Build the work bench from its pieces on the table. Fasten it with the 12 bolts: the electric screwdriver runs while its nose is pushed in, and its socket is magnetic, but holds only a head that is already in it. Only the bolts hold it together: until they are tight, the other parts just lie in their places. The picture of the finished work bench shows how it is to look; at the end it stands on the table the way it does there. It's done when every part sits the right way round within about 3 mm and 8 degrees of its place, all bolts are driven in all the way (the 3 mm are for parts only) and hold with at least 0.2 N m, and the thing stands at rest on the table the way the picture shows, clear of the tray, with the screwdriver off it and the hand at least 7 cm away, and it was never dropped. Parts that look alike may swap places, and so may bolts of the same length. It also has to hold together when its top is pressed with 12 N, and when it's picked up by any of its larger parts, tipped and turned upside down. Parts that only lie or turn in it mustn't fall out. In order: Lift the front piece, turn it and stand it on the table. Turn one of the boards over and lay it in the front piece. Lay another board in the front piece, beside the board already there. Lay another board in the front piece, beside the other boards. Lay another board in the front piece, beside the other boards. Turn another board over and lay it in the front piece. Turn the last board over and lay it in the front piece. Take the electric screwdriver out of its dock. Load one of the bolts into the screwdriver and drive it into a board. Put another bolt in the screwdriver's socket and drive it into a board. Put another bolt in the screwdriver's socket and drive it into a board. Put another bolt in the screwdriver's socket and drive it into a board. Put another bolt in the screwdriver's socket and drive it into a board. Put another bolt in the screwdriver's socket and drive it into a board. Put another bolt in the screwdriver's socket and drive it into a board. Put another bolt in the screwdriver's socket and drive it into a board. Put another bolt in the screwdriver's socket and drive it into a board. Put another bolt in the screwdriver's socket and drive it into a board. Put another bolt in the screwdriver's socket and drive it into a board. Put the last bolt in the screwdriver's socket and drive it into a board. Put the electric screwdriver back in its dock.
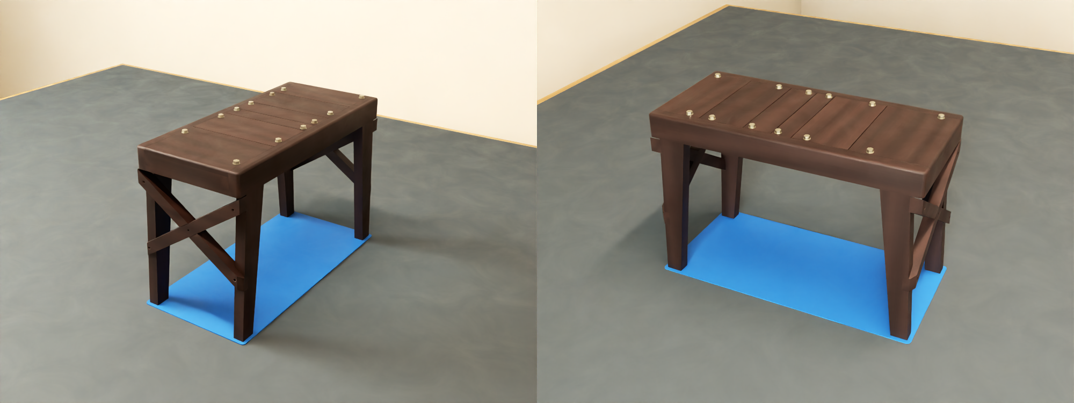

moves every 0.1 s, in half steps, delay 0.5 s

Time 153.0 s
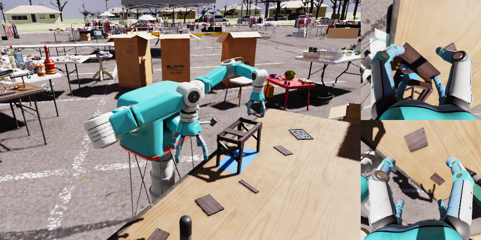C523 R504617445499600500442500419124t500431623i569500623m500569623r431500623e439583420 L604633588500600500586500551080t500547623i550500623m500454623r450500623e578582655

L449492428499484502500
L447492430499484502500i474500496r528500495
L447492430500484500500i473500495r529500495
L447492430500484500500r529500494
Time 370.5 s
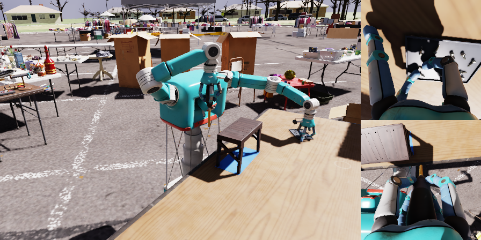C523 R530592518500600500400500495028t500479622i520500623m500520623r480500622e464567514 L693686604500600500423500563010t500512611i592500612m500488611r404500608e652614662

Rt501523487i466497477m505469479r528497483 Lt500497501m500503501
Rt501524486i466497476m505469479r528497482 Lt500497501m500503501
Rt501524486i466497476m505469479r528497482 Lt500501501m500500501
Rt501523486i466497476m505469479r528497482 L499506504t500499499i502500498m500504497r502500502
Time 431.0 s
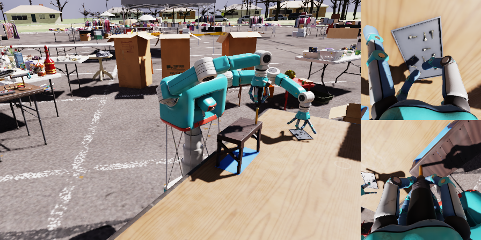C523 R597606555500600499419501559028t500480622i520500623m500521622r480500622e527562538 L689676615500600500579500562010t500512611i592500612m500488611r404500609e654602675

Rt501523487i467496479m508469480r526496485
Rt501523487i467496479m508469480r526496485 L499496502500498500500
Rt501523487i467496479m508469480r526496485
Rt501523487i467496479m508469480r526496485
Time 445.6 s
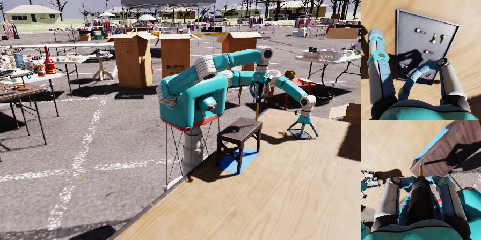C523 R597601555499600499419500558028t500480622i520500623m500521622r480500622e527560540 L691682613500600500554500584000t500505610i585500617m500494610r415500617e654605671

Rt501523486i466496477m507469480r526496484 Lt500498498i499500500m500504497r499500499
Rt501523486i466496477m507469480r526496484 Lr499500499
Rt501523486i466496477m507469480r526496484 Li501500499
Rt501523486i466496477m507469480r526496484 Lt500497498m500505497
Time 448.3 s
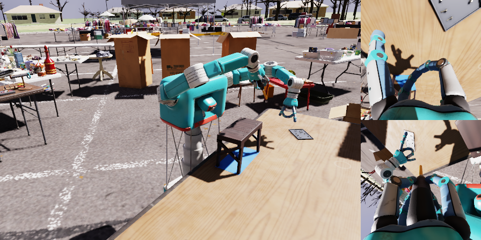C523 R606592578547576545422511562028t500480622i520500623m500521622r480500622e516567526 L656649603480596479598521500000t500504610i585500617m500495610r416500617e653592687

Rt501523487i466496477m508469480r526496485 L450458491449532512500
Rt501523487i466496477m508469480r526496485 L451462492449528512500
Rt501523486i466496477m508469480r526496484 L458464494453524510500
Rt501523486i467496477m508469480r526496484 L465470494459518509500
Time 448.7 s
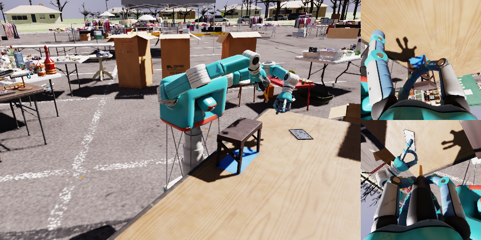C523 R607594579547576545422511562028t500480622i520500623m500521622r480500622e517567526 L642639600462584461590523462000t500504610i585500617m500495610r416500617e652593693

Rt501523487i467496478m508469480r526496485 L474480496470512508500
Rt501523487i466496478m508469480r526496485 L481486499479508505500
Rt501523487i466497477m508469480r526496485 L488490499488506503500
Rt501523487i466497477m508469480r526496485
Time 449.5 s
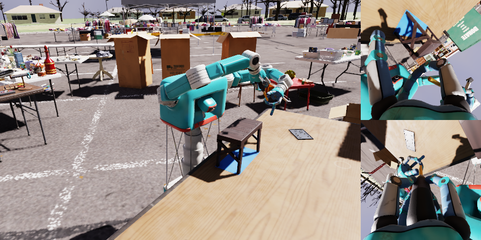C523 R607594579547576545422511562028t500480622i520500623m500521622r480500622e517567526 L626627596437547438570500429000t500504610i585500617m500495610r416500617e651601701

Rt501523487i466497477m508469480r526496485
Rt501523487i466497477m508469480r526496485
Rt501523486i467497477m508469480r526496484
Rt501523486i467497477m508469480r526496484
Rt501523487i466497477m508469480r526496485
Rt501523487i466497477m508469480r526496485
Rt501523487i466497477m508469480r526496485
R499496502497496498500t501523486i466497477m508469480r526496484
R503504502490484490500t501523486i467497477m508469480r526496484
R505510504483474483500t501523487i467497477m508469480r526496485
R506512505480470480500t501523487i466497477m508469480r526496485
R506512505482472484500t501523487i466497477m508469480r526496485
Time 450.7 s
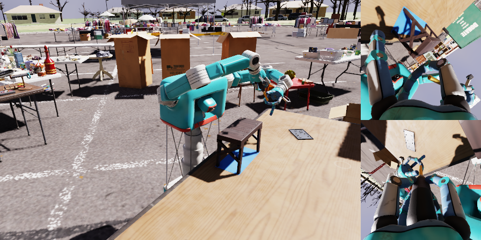C523 R607594579547576545422511562028t500480622i520500623m500521622r480500622e517567526 L626626596437546438570500428000t500504610i585500617m500495610r416500617e651601701

R505508506490482490500t501523487i466497477m508469480r526496485
R504504505t501523487i466497477m508469480r526496485
Rt501523487i466497477m508469480r526496485
R499498504t501523487i466497477m508469480r526496485
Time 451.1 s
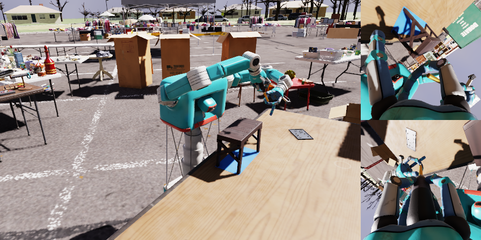C523 R608596579547576545416523550028t500480622i520500623m500521622r480500622e519570525 L626626596437546438570500428000t500504610i585500617m500495610r416500617e651601701

R499498504t501523487i466497477m508469480r526496485
Rt501523487i466497477m508469480r526496485 L499496502
R499496502t501523487i466497477m508469480r526496485
Rt501523487i466497477m508469480r526496485
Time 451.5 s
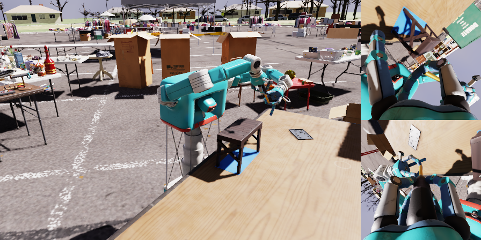C523 R609599580547576545413531538028t500480622i520500623m500521622r480500622e520572525 L626626596437546438570500428000t500504610i585500617m500495610r416500617e651601701

R500494503t501523487i466497477m508469480r526496485
Rt501523487i466497477m508469480r526496485
R499494504t501523487i466497477m508469480r526496485
R499494504t501523487i466497477m508469480r526496485
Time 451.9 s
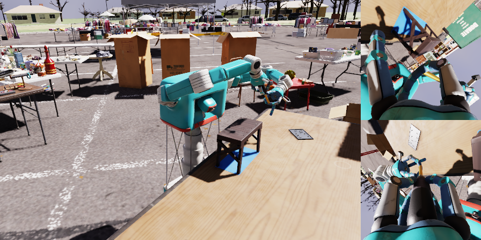C523 R610599580547576545413531539028t500480622i520500623m500521622r480500622e520572525 L626626596437546438570500428000t500504610i585500617m500495610r416500617e651601701

Rt501523487i467497477m508469480r526496485
Rt501523487i467497478m508469480r526496485
Rt501523486i466497477m508469480r526496484
R499496502t501523487i466497477m508469480r526496485
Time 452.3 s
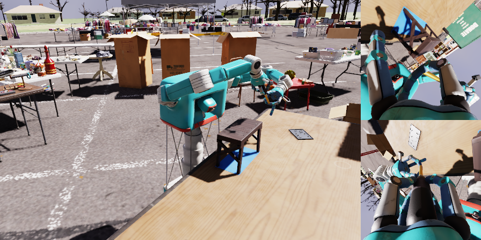C523 R610599581547576545413531539028t500480622i520500623m500521622r480500622e521572526 L626626596437546438570500428000t500504610i585500617m500495610r416500617e651601701

Rt501523487i467497477m508469480r526496485
R497498500t501523487i467497478m508469480r526496485
R497498500t501523487i467497478m508469480r526496485
Rt501523487i466497477m508469480r526496485
Rt501523487i466497477m508469480r526496485
Rt501523487i466497477m508469480r526496485
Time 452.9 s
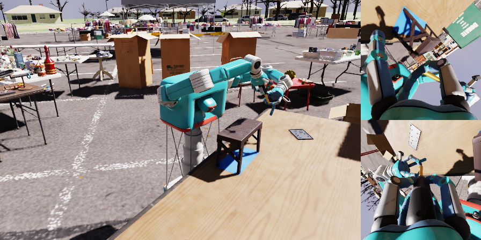C523 R610599581547576545413531539028t500480622i520500623m500521622r480500622e521572526 L626626596437546438570500428000t500504610i585500617m500495610r416500617e651601701

Rt501523487i467497478m508469480r526496485
Rt501523487i467497478m508469480r526496485 Lt500499500r499500500
Rt501523487i466497477m508469480r526496485 Li501500499r498500499
Rt501523487i466497477m508469480r526496485 Li502500499m500502498r498500499
Rt501523487i466497477m508469480r526496485 Li503500498r498500498
Rt501523487i467497478m508469480r526496485 Li503500498r498500498
Rt501523487i467497478m508469480r526496485 Li502500498r497500498
Rt501523487i466497477m508469480r526496485 Li502500499
Rt501523487i466497477m508469480r526496485 L497496500i502500499
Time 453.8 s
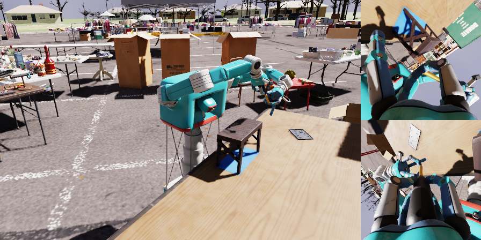C523 R610599581547576545413531539028t500480622i520500623m500521622r480500622e521572526 L626626596437546438570500428000t500504610i586500616m500495611r414500616e651601701

Rt501523487i466497477m508469480r526496485 L499498502
Rt501523487i467497478m508469480r526496485 L499500504r499500500
Rt501523487i467497478m508469480r526496485 L504506505t500501500
Rt501523487i466497477m508469480r526496485 L510514510
Rt501523487i466497477m508469480r526496485 L515520511i501500499r499500499
Rt501523487i466497477m508469480r526496485 L515520511t500499500r498500498
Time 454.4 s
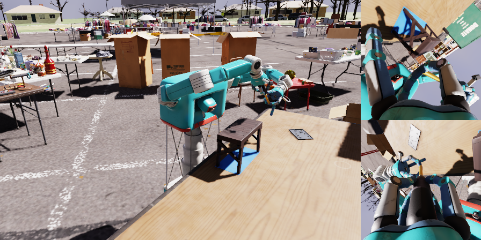C523 R610599581547576545413531539028t500480622i520500623m500521622r480500622e521572526 L626626596437546438570500428000t500504610i590500614m500494610r411500614e651601701

Rt501523487i466497477m508469480r526496485 L510512507m500501500
Rt501523487i466497477m508469480r526496485 Lr501500500
Rt501523487i466497477m508469480r526496485 L496494499r501500501
Rt501523487i466497477m508469480r526496485
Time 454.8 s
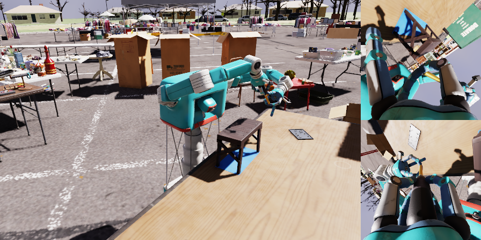C523 R610600581547576545413531539028t500480622i520500623m500521622r480500622e521572526 L628629597436546438570500428000t500505611i590500614m500495610r410500614e651602702

Rt501523487i466497477m508469480r526496485 Lt500499499
R499496502t501523487i466497477m508469480r526496485
Rt501523487i466497477m508469480r526496485
Rt501523487i466497477m508469480r526496485
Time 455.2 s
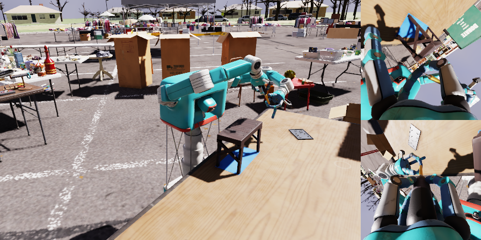C523 R610599581547576545413531539028t500480622i520500623m500521622r480500622e521572526 L629632598437546438570500428000t500504611i590500613m500495610r409500613e651603702

Rt501523487i466497477m508469480r526496485
Rt501523487i466497477m508469480r526496485
Rt501523487i466497477m508469480r526496485
Rt501523487i466497477m508469480r526496485
Rt501523487i466497477m508469480r526496485
Rt501523487i466497477m508469480r526496485
Rt501523487i466497477m508469480r526496485
Rt501523487i466497477m508469480r526496485
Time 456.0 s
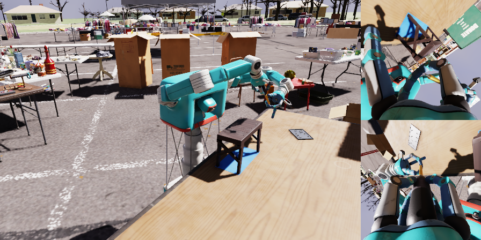C523 R610600581547576545413531539028t500480622i520500623m500521622r480500622e521572526 L629632598437546438570500428000t500504611i591500613m500495610r410500613e651603702

Rt501523487i466497477m508469480r526496485
Rt501523487i466497477m508469480r526496485
Rt501523487i466497477m508469480r526496485
Rt501523487i466497477m508469480r526496485
Rt501523487i466497477m508469480r526496485
Rt501523487i466497477m508469480r526496485
Rt501523487i466497477m508469480r526497485
Rt501523487i466497477m508469480r526497485
Rt501523487i466497477m508469480r526497485
Rt501523487i466497477m508469480r526497485
Rt501523487i466497477m508469480r526497485
Rt501523487i466497477m508469480r526497485
Rt501523487i466497477m508469480r526497485
Rt501523487i466497477m508469480r526497485
Rt501523487i466497477m508469480r526497485
Rt501523487i466497477m508469480r526497485
Rt501523487i466497477m508469480r526497485
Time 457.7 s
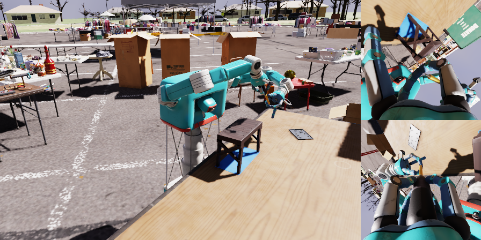C523 R610600581547576545413531539028t500480622i520500623m500521622r480500622e521572526 L629632598437546438570500428000t500504611i591500613m500495610r410500613e651603702

Rt501523487i466497477m508469480r526497485
Rt501523487i466497477m508469480r526497485
Rt501523487i466497477m508469480r526497485
Rt501523487i466497477m508469480r526497485
Rt501523487i466497477m508469480r526497485
Rt501523487i466497477m508469480r526497485
Rt501523487i466497477m508469480r526497485
Rt501523487i466497477m508469480r526497485
Rt501523487i466497477m508469480r526497485
Rt501523487i466497477m508469480r526497485
Rt501523487i466497477m508469480r526497485
Rt501523487i466497477m508469480r526497485
Rt501523487i466497477m508469480r526497485
Rt501523487i466497477m508469480r526497485
Rt501523487i466497477m508469480r526497485
Rt501523487i466497477m508469480r526497485
Rt501523487i466497477m508469480r526497485
Rt501523487i466497477m508469480r526497485
Rt501523487i466497477m508469480r526497485
Rt501523487i466497477m508469480r526497485
R496492499t501523487i466497477m508469480r526497485
R492490497t501523487i466497477m508469480r526497485
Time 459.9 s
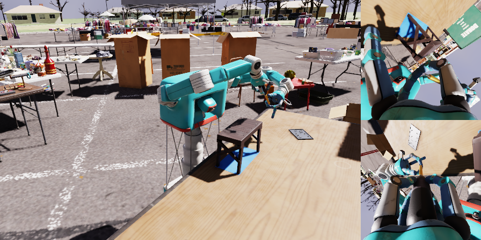C523 R610600581547576545413531539028t500480622i520500623m500521622r480500622e521572526 L629632598437546438570500428000t500504611i591500613m500495610r410500613e651603702

R488484493t501523487i466497477m508469480r526497485
R482478487t501523487i466497477m508469480r526497485
R476474482499500502500t501523487i466497477m508469480r526497485 L499494504
R469470478496500505500t501523487i466497477m508469480r526497485 L502492507
R465470477492502511500t501523487i466497477m508469480r526497485 L509492511501500498500
R463474480486506519500t501523487i466497477m508469480r526497485 L518492516505502494500
R460482483479508529500t501523487i466497477m508469480r526497485 L527498520509502484500
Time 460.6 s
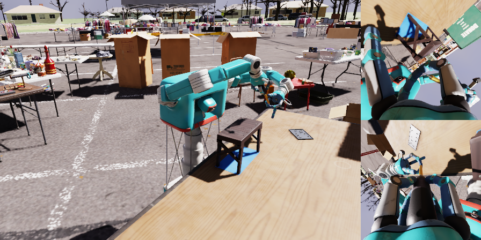C523 R608597579547576545413531539028t500480622i520500623m500521622r480500622e519572525 L629632598437546438570500428000t500504611i591500613m500495610r410500613e651603702

R453490486473510537500t501523487i466497477m508469480r526497485 L535506520516504475500
R448496487469514542500t501523487i466497477m508469480r526497485 L543518519523506465500r499500499
R442500485467518542500t501523487i466497477m508469480r526497485 L549532518529508457500t500502500i503500498m500499500r497500497
R436504483470520538500t501523487i466497477m508469480r526497485 L553542519532510452500t500505501i505500496m500496501r495500496
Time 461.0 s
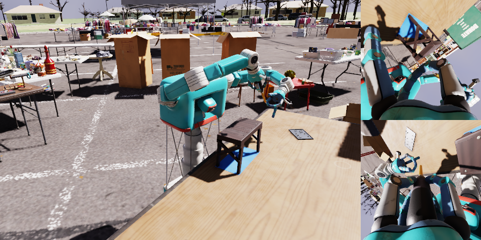C523 R601593574541582540412526539028t500480622i520500623m500521622r480500622e515567525 L631631600437549439569500428000t500504611i591500613m500495610r410500613e650602703

R433506481475522531500t501523487i466497477m508469480r526497485 L556548518534512450500t500506501i505500496m500495501r495500496
R435510480481520523500t501523487i466497477m508469480r526497485 L558552515532514452500t500505501m500494501
R445516484488516516500t501523487i466497477m508469480r526497485 L561554515531516458500t500503500i502500498r499500499
R460518491493512510500t501523486i466497476m508469479r526497484 L560556516527516463500t500502500
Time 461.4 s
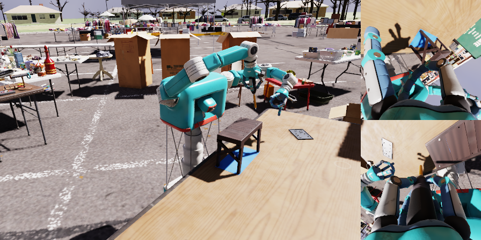C523 R590593569518597516411509544028t500480622i520500623m500521622r480500622e516558532 L641636604450572452566495425000t500504611i591500613m500495610r409500613e651598701

R476516495t501523487i466497476m508469480r526497485 L560556516524516468500
R488512499499504502500t501523487i466497477m508469480r526497485 L560554519519516474500t500501500m500499500r498500498
R494508501t501523487i466497477m508469480r526497485 L561554522515516479500i502500498
R499504502t501523487i466497477m508469480r526497485 L559554521513516482500
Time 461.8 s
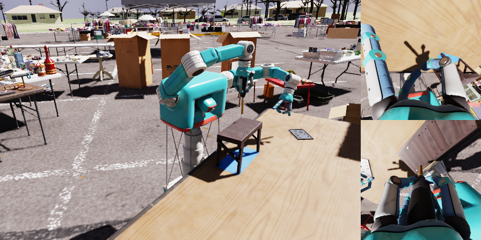C523 R576596565501600501417500556028t500480622i520500623m500521622r480500622e511554533 L655649608474594476555494417007t500510612i596500609m500490611r404500609e653597692

Rt501523487i466497477m508469480r526497485 L559554518509516487500
Rt501523487i466497477m508469480r526497485 L555548516504514491500
Rt501523487i466497477m508469480r526497485 L547540514502512494500
Rt501523487i466497477m508469480r526497485 L535528513504510495500
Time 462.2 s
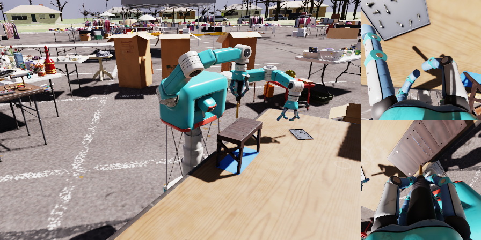C523 R573600564499600499419500559028t500480622i520500623m500521622r480500622e510554531 L668662613492599493544497410010t500512611i594500610m500488611r405500610e654601686

Rt501523487i466497477m508469480r526497485 L521518508502506497500e501504491
Rt501523487i466497477m508469480r526497485e496496502 L512510504
Rt501523487i466497477m508469480r526497485 L505500504
Rt501523486i466497476m508469479r526497484
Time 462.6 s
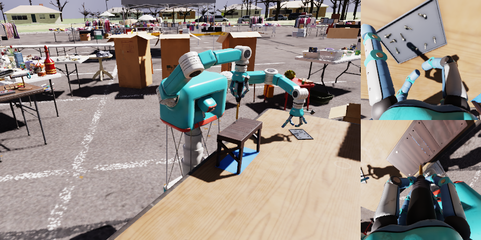C523 R573601564499600499419500559028t500480622i520500623m500521622r480500622e510555531 L681673616499600499534499406010t500512611i594500610m500488611r405500610e654606683

Rt501523487i466497476m508469480r526497484 L496500502500502500500
Rt501523487i466497477m508469480r526497485
Rt501523487i466497477m508469480r526497485
Rt501523487i466497477m508469480r526497485
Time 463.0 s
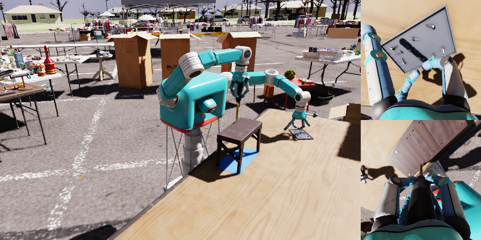C523 R573600564499600499419500559028t500480622i520500623m500521622r480500622e509554532 L684676617500600500531500405010t500512611i594500610m500488611r405500610e654605682

Rt501523487i466497476m508469480r526497484
Rt501523487i466497476m508469480r526497484
Rt501523487i466497477m508469480r526497485
Rt501523487i466497477m507469480r526497484
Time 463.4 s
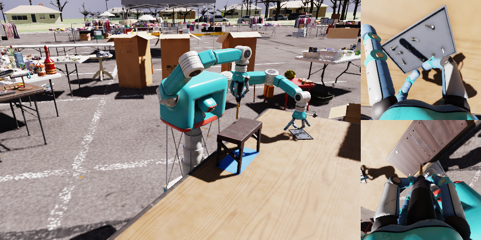C523 R573601563499600499419499559028t500480622i520500623m500521622r480500622e509554531 L684676617500600500530500405010t500512611i594500610m500488611r405500610e654606682

Rt501523486i466497476m507469479r526497484
Rt501523487i466497476m507469480r526497484
Rt501523487i466497477m507469480r526497484
R497496500t501523487i466497477m507469480r526497484
R498498496501500498500t501523487i466497477m507469480r526497484
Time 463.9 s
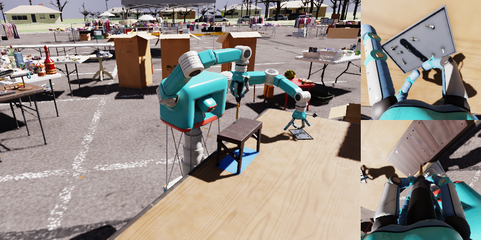C523 R573601564499600499419500559028t500480622i520500623m500521622r480500622e509554531 L684676617500600500530500405010t500512611i594500610m500488611r405500610e654605682

R499502494t501523487i466497476m507469480r526497484
R498502496t501523487i466497476m507469480r526497484
R497502500t501523487i466497477m507469480r526497484
R499504502t501523487i466497477m507469480r526497484
R499504502t501523487i466497477m507469480r526497484 L499496502
Rt501523487i466497477m507469480r526497484
Rt501523487i466497477m507469480r526497484
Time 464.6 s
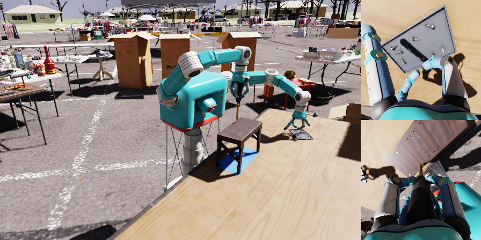C523 R573602563499600500419500559028t500480622i520500623m500521622r480500622e509555530 L684676617500600500530500405010t500512611i594500610m500488611r405500610e654605682

Rt501523487i467497477m507469480r526497484
Rt501523487i467497477m507469480r526497484
Rt501523487i467497477m507469480r526497484
R497496500t501523487i467497478m507469480r526497484
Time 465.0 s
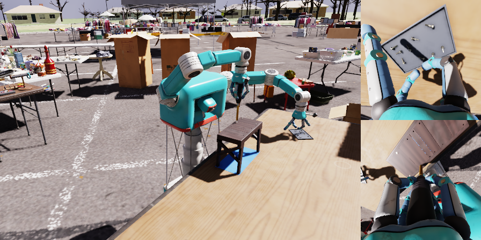C523 R573603563500600500419500559028t500480622i520500623m500521622r480500622e509555530 L684676618500600500530500405010t500512611i594500610m500488611r405500610e654605682

R497492500t501523487i467497478m507469480r526497484
Rt501523487i467497478m507469480r526497484
R499496502t501523487i467497477m507469480r526497484
R499498502t501523487i467497477m507469480r527497484
R499500502t501523487i467497478m507469480r527497484
R499500502t501523487i467497478m507469480r527497484
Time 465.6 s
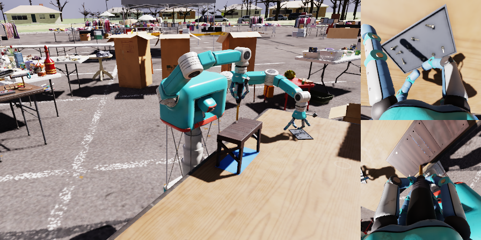C523 R573602562499600500419500559028t500480622i520500623m500521622r480500622e509555530 L684676618500600500530500405010t500512611i594500610m500488611r405500610e654606682

Rt501523487i467497478m507469480r527497484
Rt501523487i467497478m507469480r527497484
Rt501523487i467497478m507469480r527497484
Rt501523487i467497478m507469480r527497484
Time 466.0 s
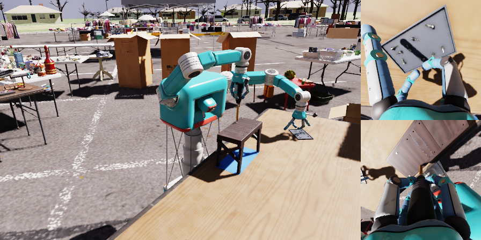C523 R573603562499600500419500559028t500480622i520500623m500521622r480500622e509555530 L684676617500600500530500405010t500512611i594500610m500488611r405500610e654605682

Rt501523487i467497478m507469480r527497484
Rt501523487i467497478m507469480r527497484
Rt501523487i467497478m507469480r527497484
Rt501523487i467497478m507469480r527497484
Rt501523487i467497478m507469480r527497484
Rt501523487i467497478m507469480r527497484
Rt501523487i467497478m507469480r527497484
Rt501523487i467497478m507469480r527497484
Rt501523487i467497478m507469480r527497484
Rt501523487i467497478m507469480r527497484
Rt501523487i467497478m507469480r527497484
Rt501523487i467497478m507469480r527497484
Rt501523487i467497478m507469480r527497484
Rt501523487i467497478m507469480r527497484
Rt501523487i467497478m507469480r527497484
Rt501523487i467497478m507469480r527497484
Rt501523487i467497478m507469480r527497484
Rt501523487i467497478m507469480r527497484
Rt501523487i467497478m507469480r527497484
Rt501523487i467497478m507469480r527497484
Rt501523487i467497478m507469480r527497484
Rt501523487i467497478m507469480r527497484
Rt501523487i467497478m507469480r527497484
Rt501523487i467497478m507469480r527497484
Rt501523487i467497478m507469480r527497484
Rt501523487i467497478m507469480r527497484
Rt501523487i467497478m507469480r527497484
Rt501523487i467497478m507469480r527497484
Rt501523487i467497478m507469480r527497484
Rt501523487i467497478m507469480r527497484
Rt501523487i467497478m507469480r527497484
Rt501523487i467497478m507469480r527497484
Rt501523487i467497478m507469480r527497484
Rt501523487i467497478m507469480r527497484
Rt501523487i467497478m507469480r527497484
Rt501523487i467497478m507469480r527497484
Rt501523487i467497478m507469480r527497484
Rt501523487i467497478m507469480r527497484
Rt501523487i467497478m507469480r527497484
